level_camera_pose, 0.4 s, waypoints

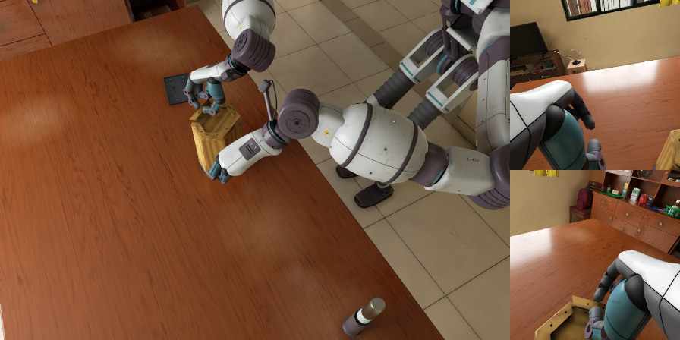R -149 801 738, -20 94 -29, -81 1 59, 2, tips 25 42 133, 27 73 135, 9 56 78. L -57 764 512, -22 94 28, 76 -1 65, 9, tips 24 -37 133, 26 -80 135, 9 -54 92. Base. Camera 1008, 0 83 55, 100 -1 0
R463700434480594471419501559002t500500500i500500500m500500500 L486691378478594528576499565009t500500500i500500500m500500500 B500500500

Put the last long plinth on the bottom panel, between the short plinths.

R463702434480594471419501559000t501505498i501495498m500499501
